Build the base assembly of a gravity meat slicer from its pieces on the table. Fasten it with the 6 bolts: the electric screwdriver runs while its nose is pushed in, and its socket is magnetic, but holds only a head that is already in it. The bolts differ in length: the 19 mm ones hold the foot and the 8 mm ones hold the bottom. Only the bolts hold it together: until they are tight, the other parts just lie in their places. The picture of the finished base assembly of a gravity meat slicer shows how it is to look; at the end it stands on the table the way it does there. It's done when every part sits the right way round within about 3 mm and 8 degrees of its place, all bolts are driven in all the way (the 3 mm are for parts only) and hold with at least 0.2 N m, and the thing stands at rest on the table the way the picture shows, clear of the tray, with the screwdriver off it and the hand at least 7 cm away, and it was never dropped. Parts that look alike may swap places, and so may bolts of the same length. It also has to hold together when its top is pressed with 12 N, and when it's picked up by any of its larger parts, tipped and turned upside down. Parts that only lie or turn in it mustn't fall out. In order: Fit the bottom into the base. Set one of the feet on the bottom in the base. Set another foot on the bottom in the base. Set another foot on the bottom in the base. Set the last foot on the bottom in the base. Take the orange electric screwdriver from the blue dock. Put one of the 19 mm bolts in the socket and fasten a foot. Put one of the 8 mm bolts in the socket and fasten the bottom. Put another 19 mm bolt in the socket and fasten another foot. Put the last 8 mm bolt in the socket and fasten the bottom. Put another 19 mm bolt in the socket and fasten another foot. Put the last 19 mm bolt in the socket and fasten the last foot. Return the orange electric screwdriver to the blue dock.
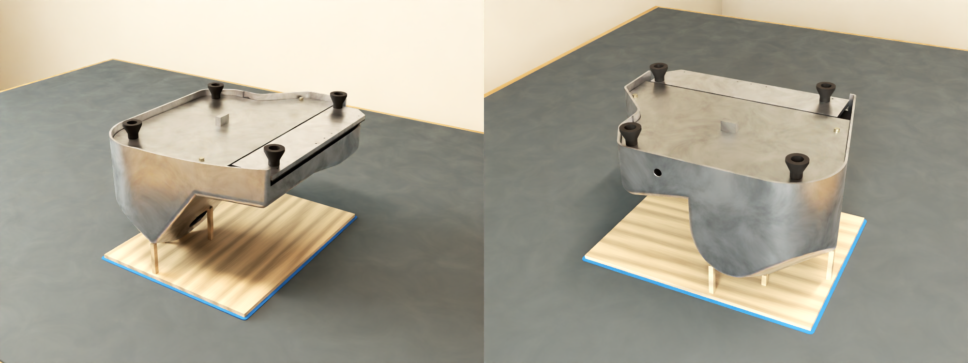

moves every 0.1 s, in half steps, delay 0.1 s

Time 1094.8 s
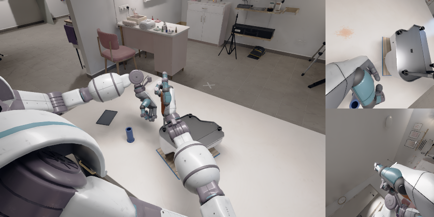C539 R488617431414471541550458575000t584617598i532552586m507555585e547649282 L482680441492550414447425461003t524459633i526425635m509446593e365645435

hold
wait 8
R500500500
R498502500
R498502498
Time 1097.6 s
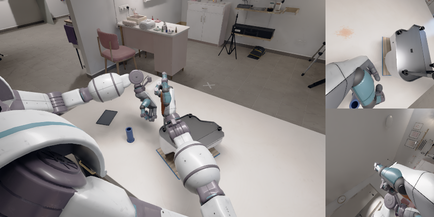C539 R487618431413472542550457575000t584617598i532552586m507555585e548649282 L482680441492550414447425461003t524459633i526425635m509446593e365645435

hold
hold
hold
hold
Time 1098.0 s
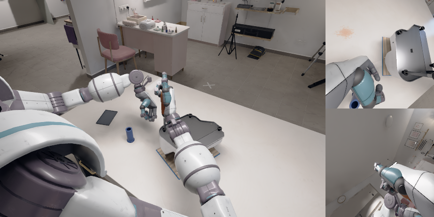C539 R487618431413472542550457575000t584617598i532552586m507555585e548649282 L482680441492550414447425461003t524459633i526425635m509446593e365645435

hold
hold
hold
hold
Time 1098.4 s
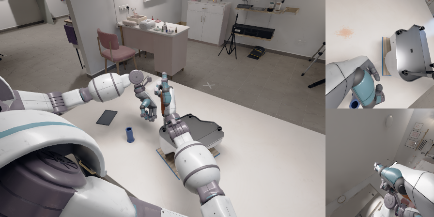C539 R487618431413472542550457575000t584617598i532552586m507555585e548649282 L482680441492550414447425461003t524459633i526425635m509446593e365645435

hold
hold
hold
hold
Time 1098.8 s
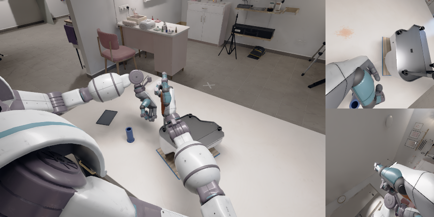C539 R487618431413472542550457575000t584617598i532552586m507555585e548649282 L482680441492550414447425461003t524459633i526425635m509446593e365645435

hold
hold
hold
hold
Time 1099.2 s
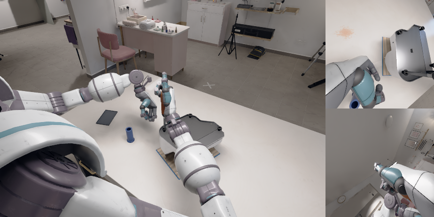C539 R487618431413472542550457575000t584617598i532552586m507555585e548649282 L482680441492550414447425461003t524459633i526425635m509446593e365645435

hold
hold
hold
hold
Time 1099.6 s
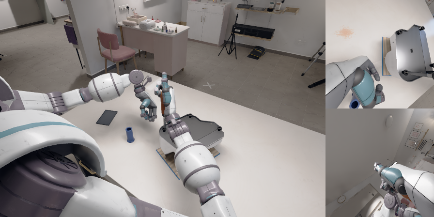C539 R487618431413472542550457575000t584617598i532552586m507555585e548649282 L482680441492550414447425461003t524459633i526425635m509446593e365645435

hold
hold
hold
R498498500
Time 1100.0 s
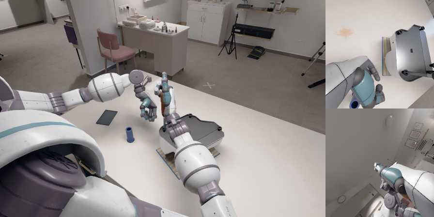C539 R487618431413472542550457575000t584617598i532552586m507555585e548649282 L482680441492550414447425461003t524459633i526425635m509446593e365645435

R496494502
hold
Ri500500496
hold
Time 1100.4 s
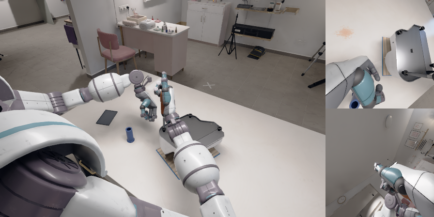C539 R487618432414471541550458575000t584617598i532552586m507555585e547649282 L482680441492550414447425461003t524459633i526425635m509446593e365645435

hold
hold
hold
hold
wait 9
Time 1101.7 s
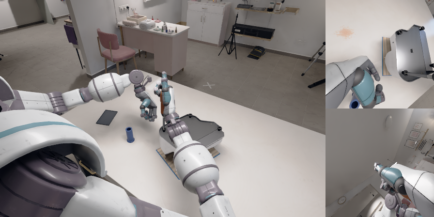C539 R487617432414471541550458575000t584617598i532552586m507555585e547650282 L482680441492550414447425461003t524459633i526425635m509446593e365645435

hold
hold
hold
hold
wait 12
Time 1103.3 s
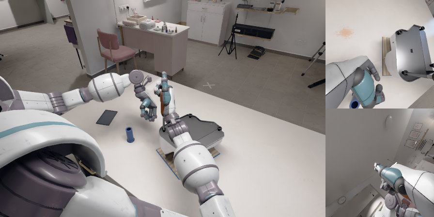C539 R487618432414471541550458575000t584617598i532552586m507555585e547650282 L482680441492550414447425461003t524459633i526425635m509446593e365645435

hold
R500498498
hold
R500500498
hold
R500502500
hold
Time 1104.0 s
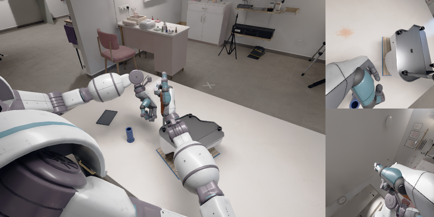C539 R487618431414471541550458575000t584617598i532552586m507555585e547650282 L482680441492550414447425461003t524459633i526425635m509446593e365645435

hold
R500500500
hold
R500500500
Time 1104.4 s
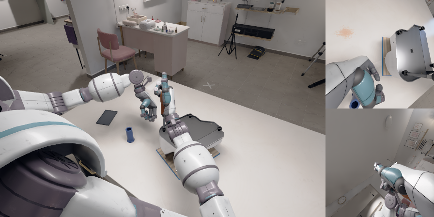C539 R487618431414471541550458575000t584617598i532552586m507555585e547650282 L482680441492550414447425461003t524459633i526425635m509446593e365645435

hold
hold
hold
hold
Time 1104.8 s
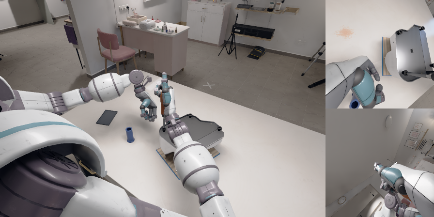C539 R487618431414471541550458575000t584617598i532552586m507555585e547650282 L482680441492550414447425461003t524459633i526425635m509446593e365645435

hold
hold
hold
hold
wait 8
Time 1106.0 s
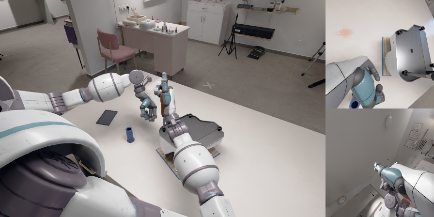C539 R487618431414471541550458575000t584617598i532552586m507555585e547650282 L482680441492550414447425461003t524459633i526425635m509446593e365645435

hold
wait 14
R500502500
R502506502
R504508502
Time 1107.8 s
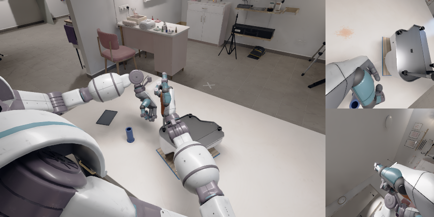C539 R487618431414471541550458575000t584617598i532552586m507555585e547650282 L482680441492550414447425461003t524459633i526425635m509446593e365645435

R504510502
R502510500
hold
R500502498
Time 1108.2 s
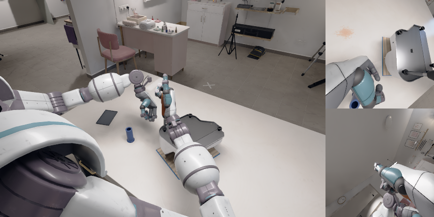C539 R488621432414471541550457575000t584617598i532552586m507555585e547650282 L482680441492550414447425461003t524459633i526425635m509446593e365645435

R500500500
R500500502
R498500502
R498500500
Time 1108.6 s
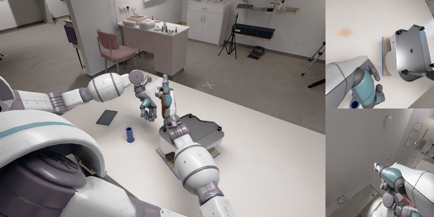C539 R488621432414471541550458575000t584617598i532552586m507555585e547650282 L482680441492550414447425461003t524459633i526425635m509446593e365645435

R500500498
hold
hold
R500500502
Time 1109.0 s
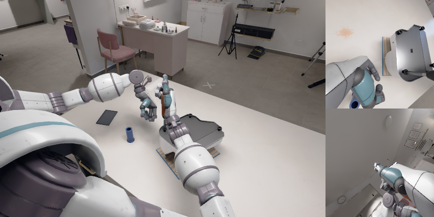C539 R488621432414471541550458575000t584617598i532552586m507555585e547650282 L482680441492550414447425461003t524459633i526425635m509446593e365645435

hold
R498498500
R500498498
hold
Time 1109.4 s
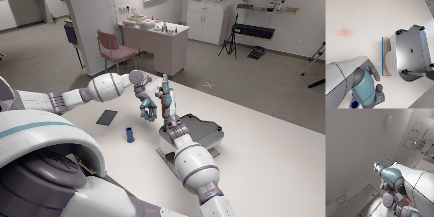C539 R488621432414471541550458575000t584617598i532552586m507555585e547650282 L482680441492550414447425461003t524459633i526425635m509446593e365645435

R502500500
hold
hold
R498498500
